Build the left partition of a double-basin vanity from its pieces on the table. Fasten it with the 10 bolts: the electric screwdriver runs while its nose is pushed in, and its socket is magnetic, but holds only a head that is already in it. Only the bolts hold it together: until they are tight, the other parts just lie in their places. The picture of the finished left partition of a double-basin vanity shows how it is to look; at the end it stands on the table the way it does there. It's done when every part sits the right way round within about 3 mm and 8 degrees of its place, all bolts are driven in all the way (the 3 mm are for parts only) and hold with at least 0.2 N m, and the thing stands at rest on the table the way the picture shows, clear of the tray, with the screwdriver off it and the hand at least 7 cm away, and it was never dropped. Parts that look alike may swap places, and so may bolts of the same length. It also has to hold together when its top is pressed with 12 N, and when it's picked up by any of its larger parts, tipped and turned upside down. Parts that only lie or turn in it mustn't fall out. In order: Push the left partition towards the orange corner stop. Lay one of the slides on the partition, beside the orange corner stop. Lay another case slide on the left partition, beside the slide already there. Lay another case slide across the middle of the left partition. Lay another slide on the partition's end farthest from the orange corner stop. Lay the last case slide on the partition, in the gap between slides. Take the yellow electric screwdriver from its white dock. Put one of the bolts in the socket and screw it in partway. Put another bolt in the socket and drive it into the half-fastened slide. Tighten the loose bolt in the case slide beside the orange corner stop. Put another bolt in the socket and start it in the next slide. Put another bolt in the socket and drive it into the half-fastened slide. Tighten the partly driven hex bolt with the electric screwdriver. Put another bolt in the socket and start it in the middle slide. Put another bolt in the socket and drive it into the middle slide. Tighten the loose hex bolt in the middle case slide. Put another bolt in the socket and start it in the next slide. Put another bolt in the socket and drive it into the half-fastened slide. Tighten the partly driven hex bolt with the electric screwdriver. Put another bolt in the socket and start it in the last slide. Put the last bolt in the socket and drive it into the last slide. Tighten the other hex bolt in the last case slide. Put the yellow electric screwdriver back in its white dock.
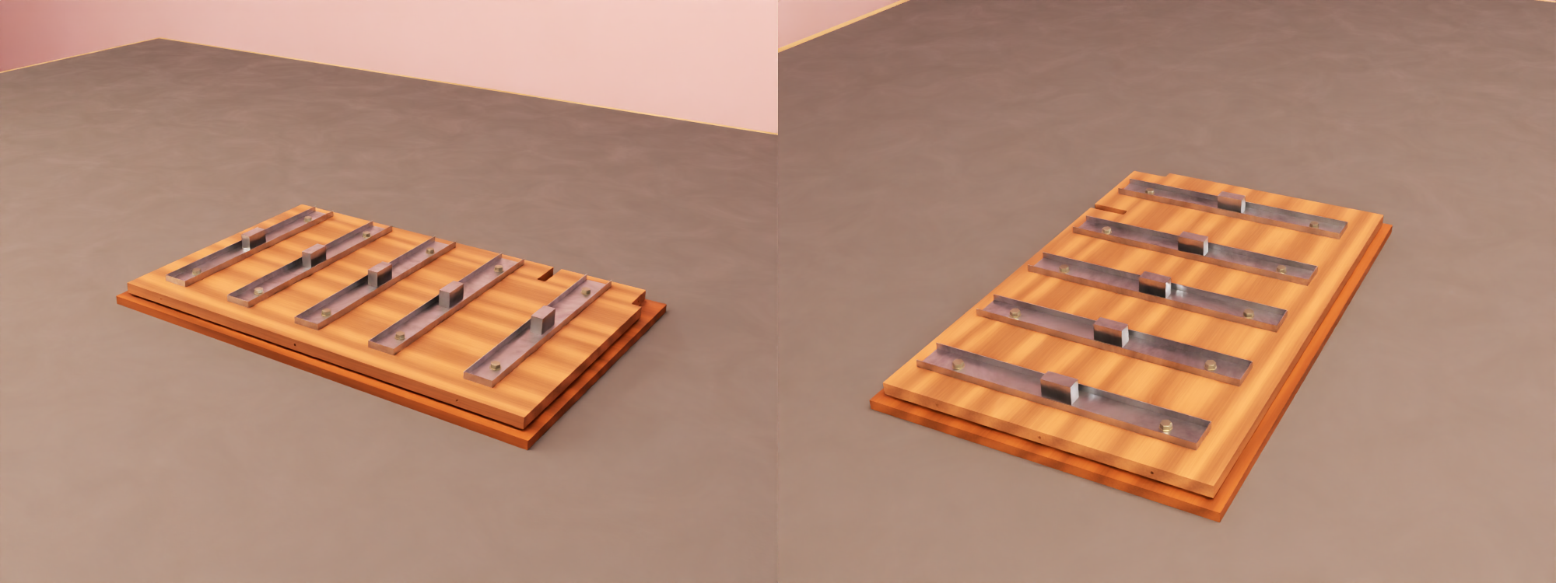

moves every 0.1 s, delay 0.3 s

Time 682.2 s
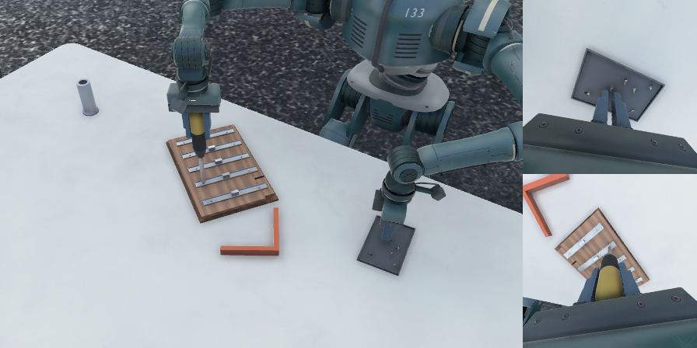C544 R465691483501600501400501504032e466641558 L573729440500600500473500404008e646653445

R500500500
hold
hold
hold
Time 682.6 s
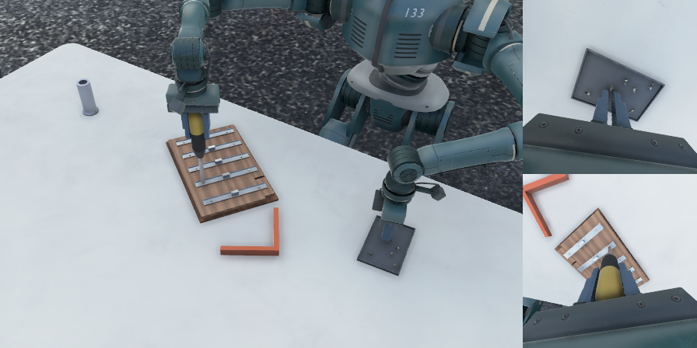C544 R464691483501600501400501504032e466641558 L573729440500600500473500404008e646653445

hold
hold
hold
hold
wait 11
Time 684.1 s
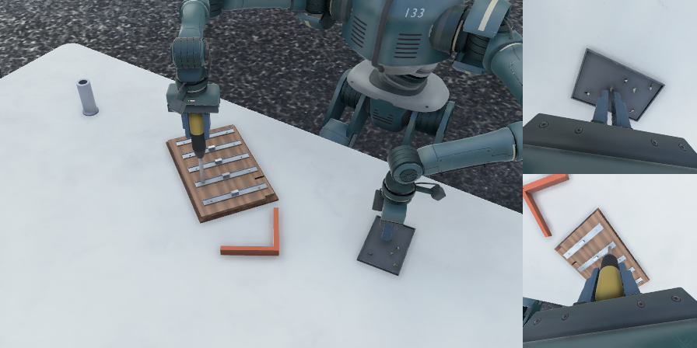C544 R465691483501600501400501504032e466641558 L573729440500600500473500404008e646653445

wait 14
R500502500 L500501500500501500500
R500503500 L499503500500503500500
R500505500 L499504500
R500506500 L499503500
R499506500 L500504500
R499506500 L500505500
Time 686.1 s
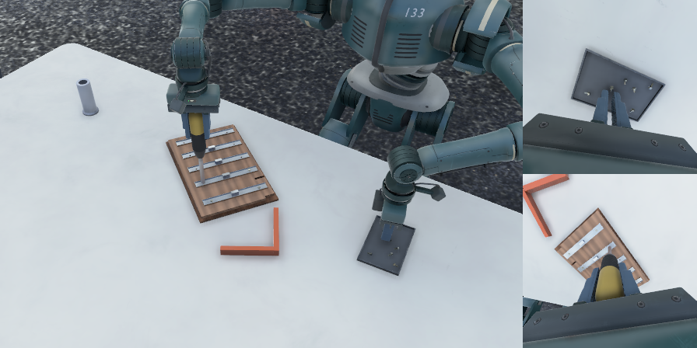C544 R465691483501600501400501504032e466641558 L573729440500600500472500404008e646654445

R499506500 L500505500
R500506500 L500505500
L500504500
R499506500 L499503500
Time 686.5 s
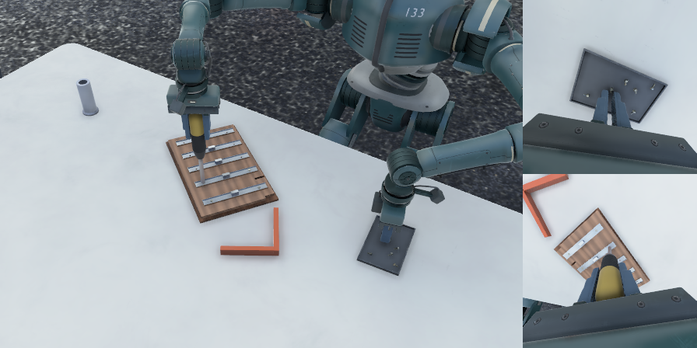C544 R464692483501600501400501504032e466641558 L573731440500600499471499404008e646654445

R499506500
hold
R500506499 L499501500501500500492
hold
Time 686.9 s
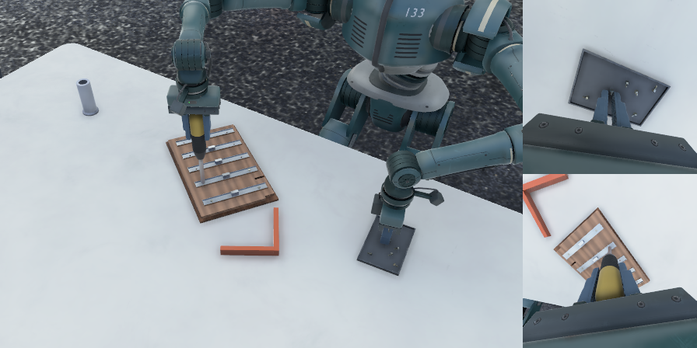C544 R465692483501600501400501504032e466642558 L573732440500600499471500404008e645655445

L499501499500500500500
hold
hold
hold
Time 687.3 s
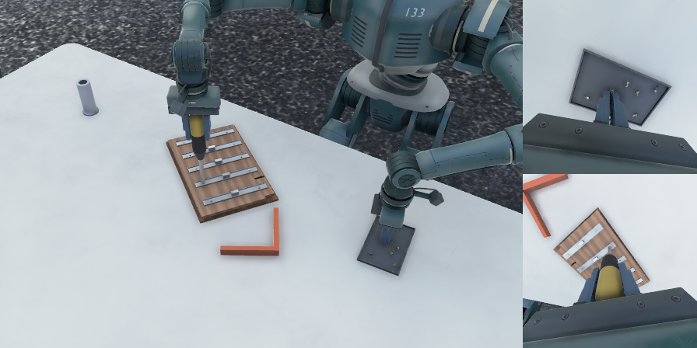C544 R465693483501600501400501504032e466642557 L573732440500600500471500404002e645655445

hold
hold
hold
hold
